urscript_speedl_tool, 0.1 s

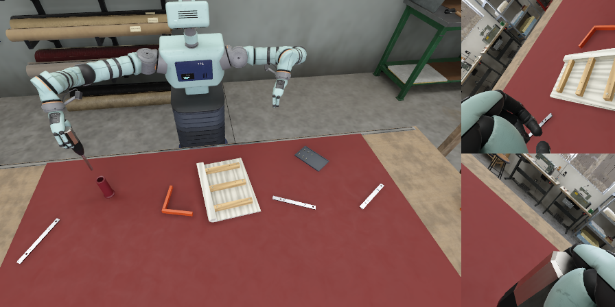R -556 646 619, 12 99 -4, 13 -6 -99, 25, tips 12 17 104, 17 56 106, 3 52 106. L 204 686 895, 1 100 0, 22 0 98, 2, tips 14 -28 91, 15 -51 92, 5 -36 63. Base. Camera 981, 1 75 66, 100 -1 0

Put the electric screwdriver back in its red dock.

speedl(in_tool([0.015, 0.005, -0.001, 0.00, 0.00, 0.00]), a=5) # right
rq_move(224) # right
set_thumb([0.000, 0.000, 0.000]) # right
set_index([0.000, 0.000, 0.000]) # right
set_middle([0.000, 0.000, 0.000]) # right
speedl(in_tool([-0.015, 0.001, 0.007, 0.00, 0.00, 0.00]), a=5) # left
rq_move(247) # left
set_thumb([0.000, 0.000, 0.000]) # left
set_index([0.000, 0.000, 0.000]) # left
set_middle([0.000, 0.000, 0.000]) # left
set_base([0.000, 0.000, 0.00])
